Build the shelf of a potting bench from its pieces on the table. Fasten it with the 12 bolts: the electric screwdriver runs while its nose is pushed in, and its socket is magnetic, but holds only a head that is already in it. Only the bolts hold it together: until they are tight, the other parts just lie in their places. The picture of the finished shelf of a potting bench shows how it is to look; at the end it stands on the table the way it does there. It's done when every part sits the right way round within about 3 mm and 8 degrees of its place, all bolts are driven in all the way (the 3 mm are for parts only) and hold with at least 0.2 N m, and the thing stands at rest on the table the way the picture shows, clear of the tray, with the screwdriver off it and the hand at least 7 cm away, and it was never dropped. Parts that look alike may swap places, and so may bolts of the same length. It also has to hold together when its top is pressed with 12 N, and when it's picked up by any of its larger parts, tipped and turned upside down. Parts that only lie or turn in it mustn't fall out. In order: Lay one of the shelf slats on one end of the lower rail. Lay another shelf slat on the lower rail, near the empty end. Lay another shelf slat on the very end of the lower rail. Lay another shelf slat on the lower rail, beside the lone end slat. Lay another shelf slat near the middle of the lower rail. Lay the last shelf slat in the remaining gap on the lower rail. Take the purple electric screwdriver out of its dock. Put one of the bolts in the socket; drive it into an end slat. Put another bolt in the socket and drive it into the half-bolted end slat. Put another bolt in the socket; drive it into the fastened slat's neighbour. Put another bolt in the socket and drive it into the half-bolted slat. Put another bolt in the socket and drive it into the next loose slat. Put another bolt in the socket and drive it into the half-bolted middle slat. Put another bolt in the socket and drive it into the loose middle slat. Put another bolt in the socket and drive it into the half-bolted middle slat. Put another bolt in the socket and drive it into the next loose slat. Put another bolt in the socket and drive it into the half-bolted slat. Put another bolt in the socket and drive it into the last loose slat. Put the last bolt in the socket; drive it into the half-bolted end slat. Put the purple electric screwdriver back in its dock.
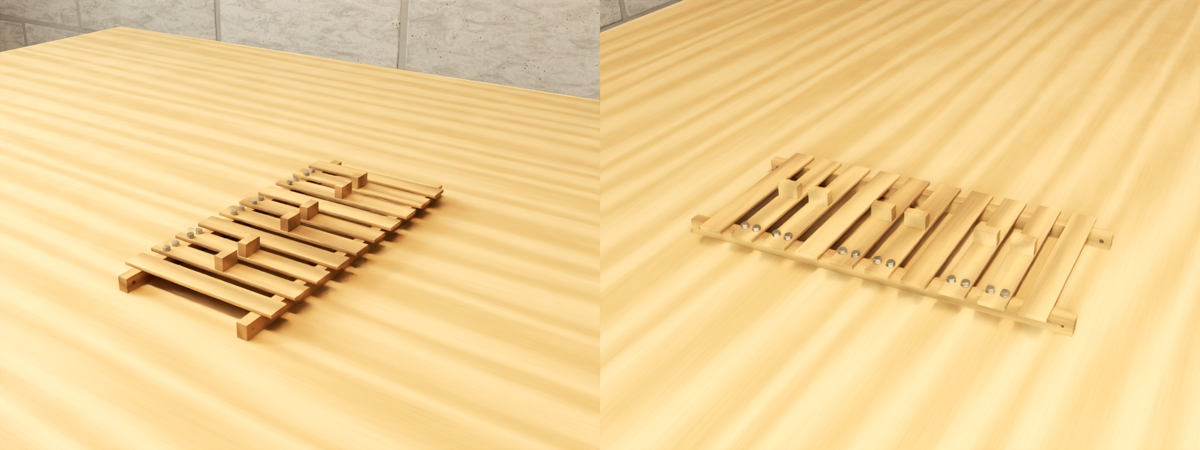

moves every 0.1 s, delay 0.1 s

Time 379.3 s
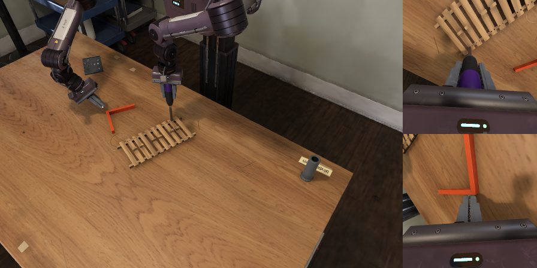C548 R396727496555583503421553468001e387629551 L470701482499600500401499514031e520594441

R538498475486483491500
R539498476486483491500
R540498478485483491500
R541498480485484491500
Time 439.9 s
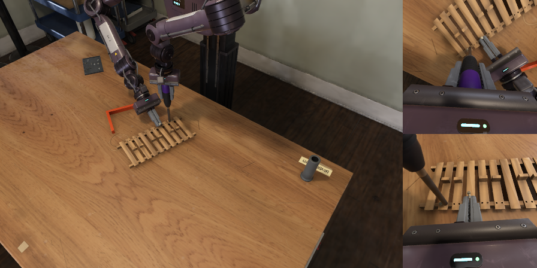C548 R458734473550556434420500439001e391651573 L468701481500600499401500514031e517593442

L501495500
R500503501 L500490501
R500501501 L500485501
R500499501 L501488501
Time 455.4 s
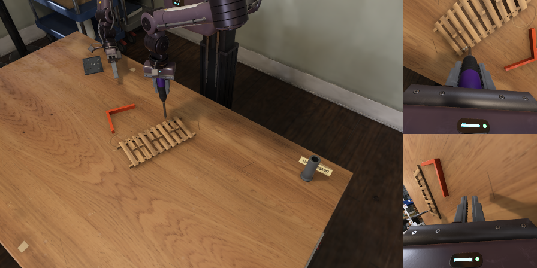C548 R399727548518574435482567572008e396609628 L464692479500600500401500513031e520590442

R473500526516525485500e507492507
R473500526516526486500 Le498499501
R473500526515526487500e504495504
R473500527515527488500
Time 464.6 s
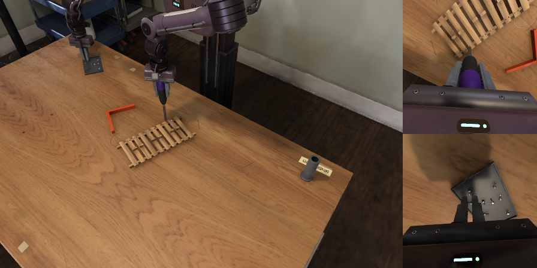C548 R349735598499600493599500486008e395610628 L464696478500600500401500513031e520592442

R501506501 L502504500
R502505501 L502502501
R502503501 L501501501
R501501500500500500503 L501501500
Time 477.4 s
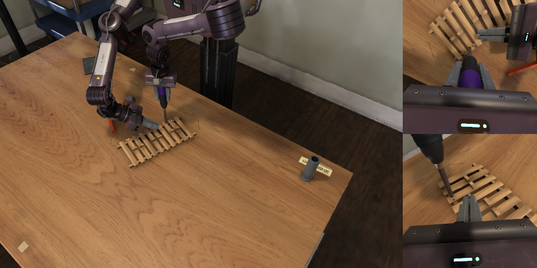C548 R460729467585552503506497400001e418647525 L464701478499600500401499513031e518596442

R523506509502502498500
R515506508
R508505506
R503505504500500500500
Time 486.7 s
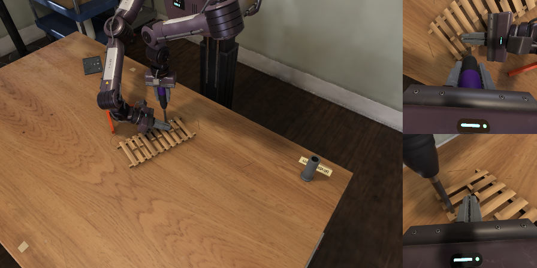C548 R469734470587549503504499400001e421653527 L464702478500600500401500513031e517596442

L500499501
L500498501
L500496501
L500492501
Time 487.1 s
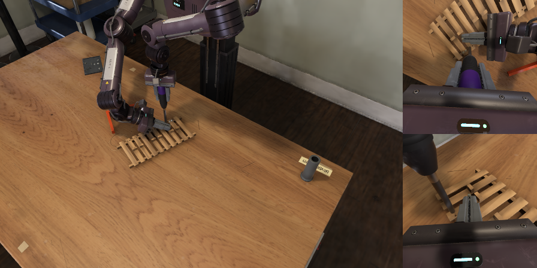C548 R469734470587549503504499400001e421653527 L464701478500600500401500513031e517596442

R500502502 L500486501
R500500502 L501486501
R500498502 L501491501
R500495502
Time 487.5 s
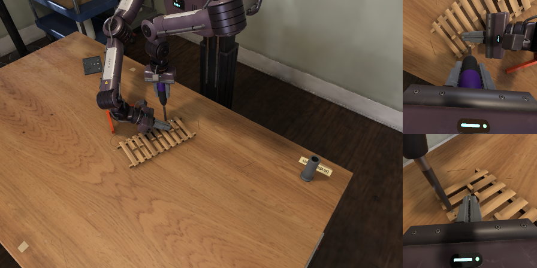C548 R469734470587550503503500400001e420653528 L464696479500600500401500513031e519594442

R500492502 L500499501
R498489500498499500500
R492485497492497500500
R486483494484494501500
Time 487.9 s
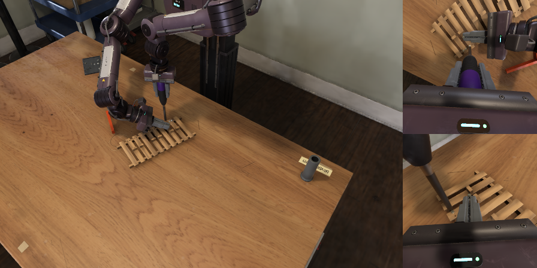C548 R467730469586550502505497400001e418653529 L464696478500600500401500513031e519593442

R481484493473490503500e475489512
R479486493464486505500
R480488496459484507500
R482490498457482508500
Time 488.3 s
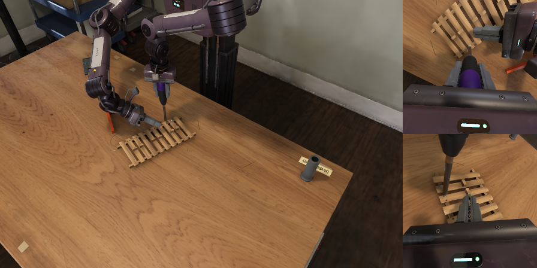C548 R459724465583555494523455414001e407649536 L464696478500600500401500513031e519593442

R484493500457481510500
R485494500458481511500
R486495501458480513500e481489521
R487496502458479514500
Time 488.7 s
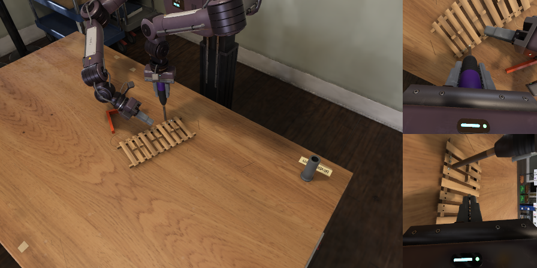C548 R451721465577560479552421468001e396646547 L464696479500600500401500513031e519593442

R488497503458479516500
R489497504459479518500
R490497505460479519500e487488520
R490498506460479520500
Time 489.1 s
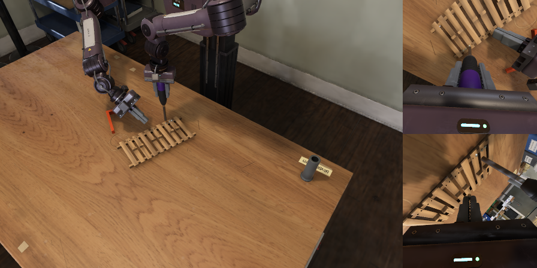C548 R446720466570562465571439535001e389642558 L464696479500600500401500513031e519593442

R490498507461479522500
R492499507462479524500 L501498501
R493499507462479526500e494491515 L501494501500501500500e499495501
R493499508463479527500 L500490501500502500500
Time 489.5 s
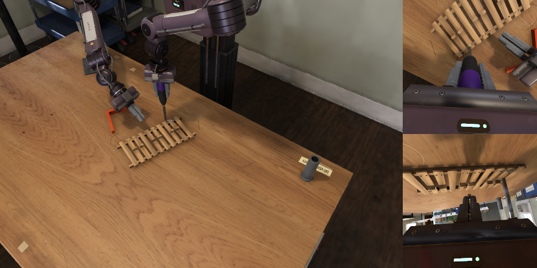C548 R442719469562560450563499577001e385637567 L464696479500600500401500514031e519594442

R493499509464480528500 L497486503500507500500
R495501510465481530500 L494484507500514500500
R496500510466481531500e497496511 L489484511500522500500
R497500511467481532500 L484485513500528500500
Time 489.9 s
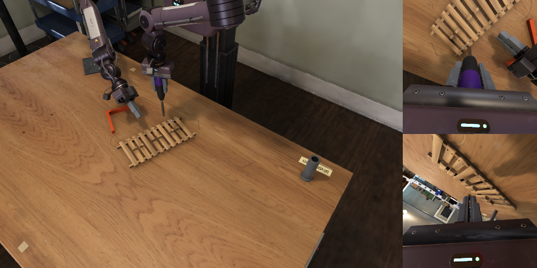C548 R439719473553556436524562574001e383635574 L462690481500600500404500529031e518590443

R496501511468482534500 L482486514500531501500e482486513
R498502512469483535500 L482487515500532501500
R499501513470484535500 L483489515500532500500
R500502514471485536500e503509512 L484490514500531500500
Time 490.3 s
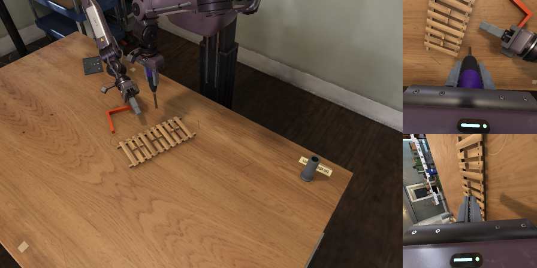C548 R437720478545548425467587536001e382634579 L454685487500600500429500570031e511584449

R502503515472486537500e505514515 L485492512500528501500
R503503515473488538500 L487494510500524501500
R505504516474489539500e507517514 L491498508500519500500
R507504517476490538500 L495502506500513500500
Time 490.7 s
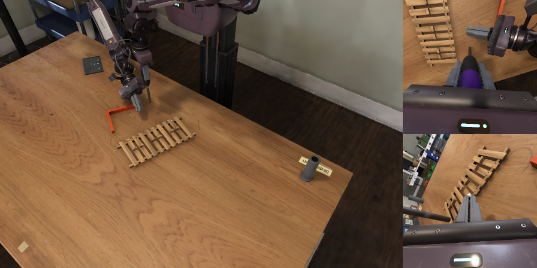C548 R438721484535538415420559493001e384638585 L447682492500600500462500592031e504580454

R509505517480492533500e508517510 L498504504500507501500
R511505514484494527500 L500504502
R512506512488496520500 L502502500500500500500
R512505510492497514500
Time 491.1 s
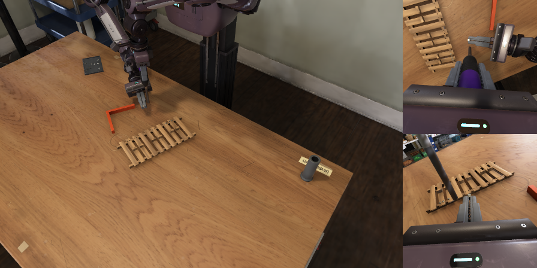C548 R441724491529529409404512473001e387645589 L446684493499600500471500596031e502581456

R510503505496498508500
R508502502498499504500
hold
R502500500 L501499500
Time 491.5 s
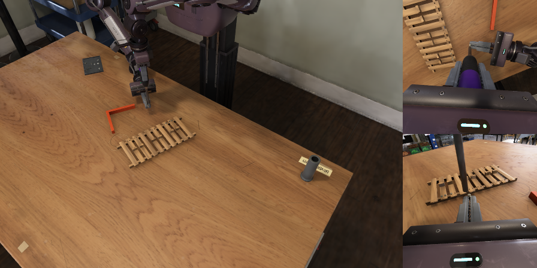C548 R445725493528527408404500471001e389649588 L446684493500600500471500596031e501581456

hold
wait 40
L500500500
L499502499
L499503499
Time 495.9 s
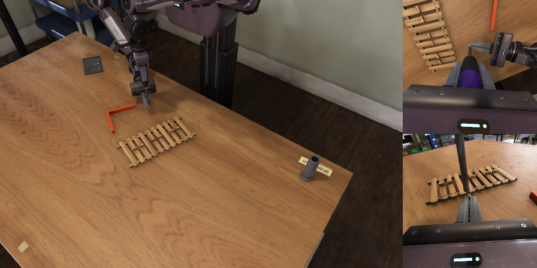C548 R445725493528527408404500471001e389649588 L445685493500600500471500596031e501581456

L500503500
L501503500
L502502500
hold
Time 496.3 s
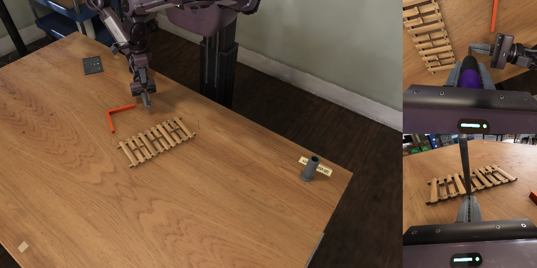C548 R445725493528527408404500471001e389649588 L445687493500600500471500596031e500582456

L502500500
hold
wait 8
L501500500
L500500500
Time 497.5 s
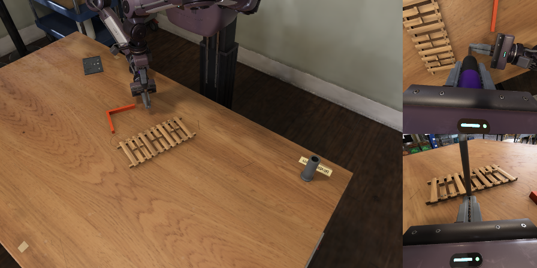C548 R445726493528527408404500471001e389649588 L445687493500600500471500596031e500583456

hold
hold
hold
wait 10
L502499500500494501500
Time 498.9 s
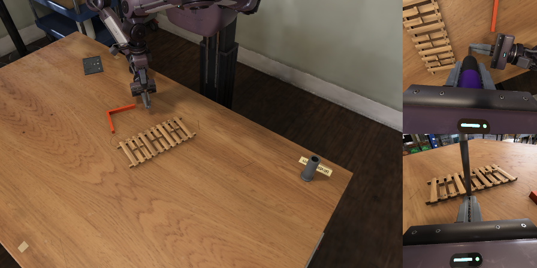C548 R445726493528528408404500471001e389649588 L444687493500600500471500596031e500583456

L502499500500481501500
L502499500500468500500e500507497
L502500500500458500500
L502500500500452501500
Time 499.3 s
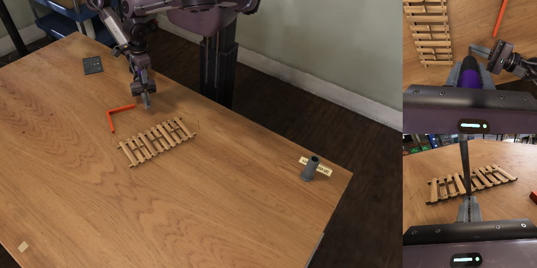C548 R445726493528528408404500471001e389649588 L445687493500600500446500584031e500584455

L502500500500450500500
L503499500500453500500e500511496
L502498500500458500500
L502498500500466500500e499499500
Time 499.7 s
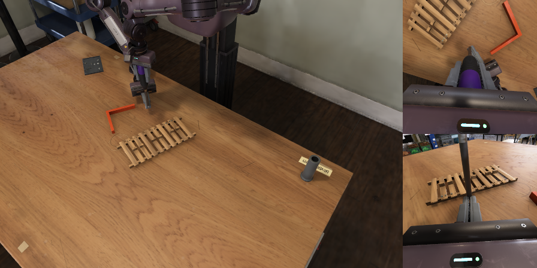C548 R445725493528527408404500471001e389649588 L445687493500600500404500527031e501590453

R501500501e501501502 L502498500500477500500e499493503
L502498500500489500500
L502499501500503500500
L501498500499509500500
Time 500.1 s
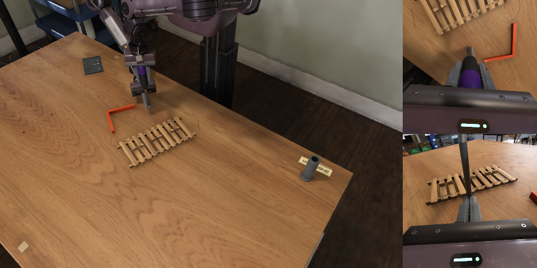C548 R445725493528527408404500471001e389650589 L445687493500600500400500490031e501590452

hold
hold
hold
hold
hold
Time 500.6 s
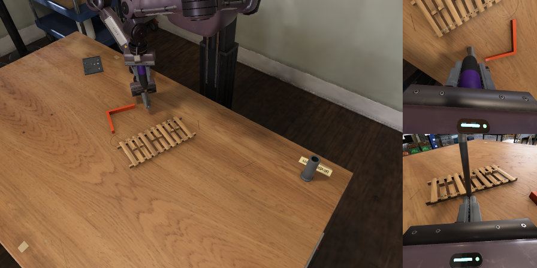C548 R445725493528527408404500471001e389649589 L445687493500600500400500498031e501589453

hold
hold
hold
hold
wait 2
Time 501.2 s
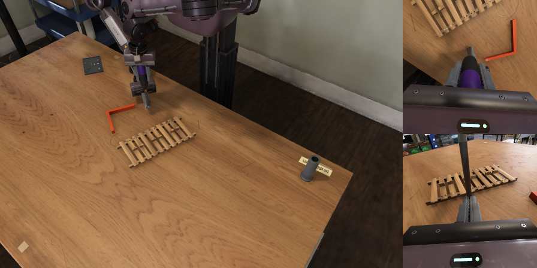C548 R445725493528527408404500471001e389649589 L445687493500600500400500498031e501589453

hold
hold
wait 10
R501500500500500500514
R501500500500500500508
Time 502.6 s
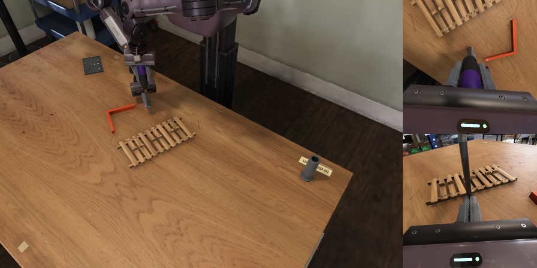C548 R445725493528527408404500471001e389649589 L445687493500600500400500498031e501589453

hold
hold
R501499501
R501499503
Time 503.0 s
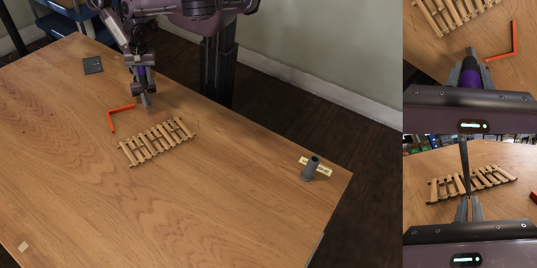C548 R445726493528527408404500471008e389650589 L445687492500600499400500498031e501589453

R500499505
R499499508
R497499512
R495500519e501495518 L502495500
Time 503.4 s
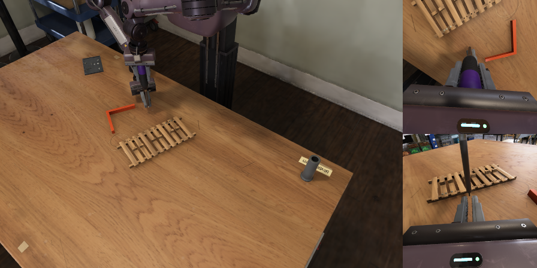C548 R444725496528527408404500471008e389649590 L445687492500600499400500498031e500589453

R493500526501500499500 L504492499
R487500531506503493500 L510492494500502500500
R481500532512506486500 L517495487500504500500
R478500530517509480500 L524500480500506500500
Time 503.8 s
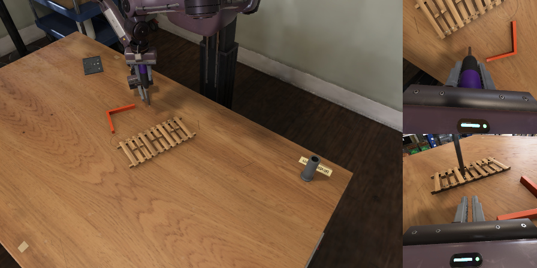C548 R439726508528531409404509474008e389644600 L447685491500600499400500500031e503588452

R476500526519511477500 L528504477500507500500e528498487
R476500524520513477500 L527506479500507500500
R477500524520514477500 L523506483500506500500
R476500524520515478500 L518507487500504500500
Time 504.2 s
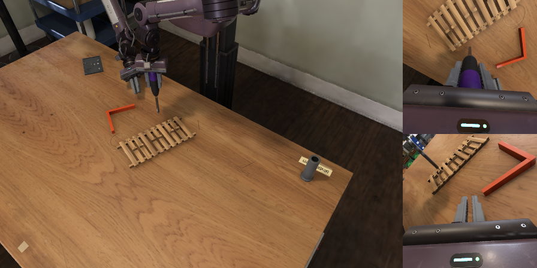C548 R428726519525547416411546499008e388632612 L458687481500600500401500510031e514587446

R476500524520517479500 L513508492500503500500
R476500525520519479500 L507507496
R476500524519520480500 L503505498
R476501524519521481500 L501502499
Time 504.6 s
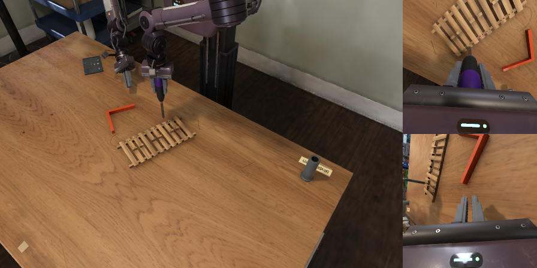C548 R417726530522563426436567538008e392620622 L462691478500600500401500514031e519589444

R477500523519522481500 L501500500
R477500523518523483500
R476500523518524484500
R476500524518525485500
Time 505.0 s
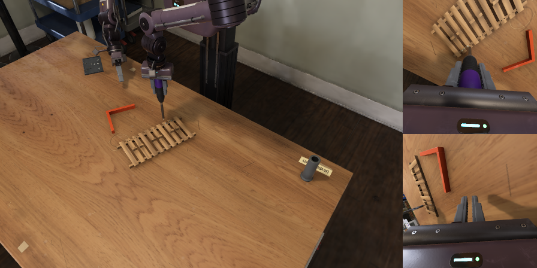C548 R407727541518576438474565572008e396613629 L462692477500600500401500514031e519589443

R476500525518526486500
R476500525517527487500
R476499524517528488500
R476499524517529490500
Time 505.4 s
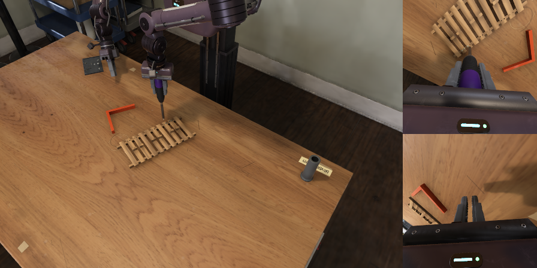C548 R395727552514587453520544588008e399609632 L462692477500600500401500514031e519589443

R476500524516529491500
R477500524515530492500
R476499524515531494500
R476500524515531496500
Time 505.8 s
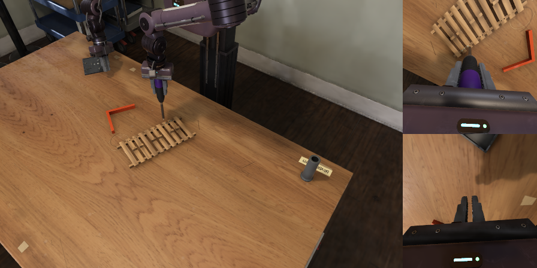C548 R384727563509595470563518576008e400608633 L462692477500600500401500514031e519589443

R477500524514530497500
R479501521512527498500
R482502519510524499500
R487503515508519500500
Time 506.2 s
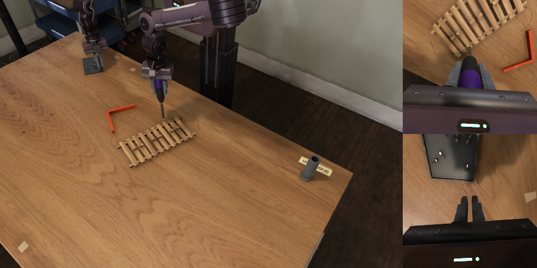C548 R374728573504599486590503544008e399609632 L462692477500600500401500514031e519589443

R491504511506514500500
R495505506504508501500
R499505503502503501500
R501503501
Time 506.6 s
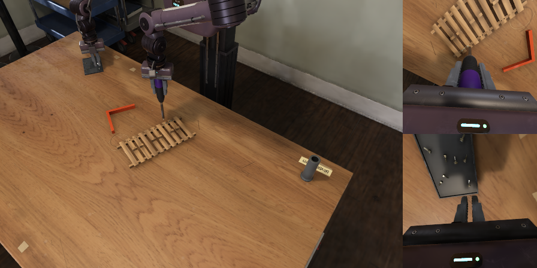C548 R370730577501600493596500527008e397610630 L462692477500600500401500514031e519589443

R501500500500500500500
hold
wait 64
R502499501500499500500 L502500500
R501499501500495501500 L501503499
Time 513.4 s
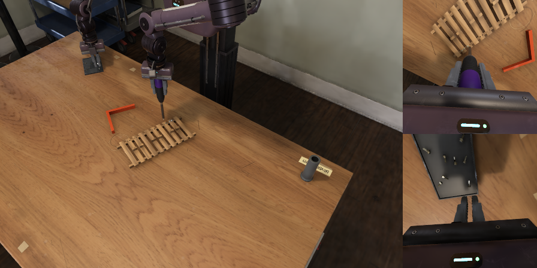C548 R370730577502600494596500526008e397611630 L462692477500600500401500514031e519589443

R501498502500488501500 L501506499
R501498502500481501500 L501507499
R500498503501472502500 L502508499
R500497504501463503500 L502507500
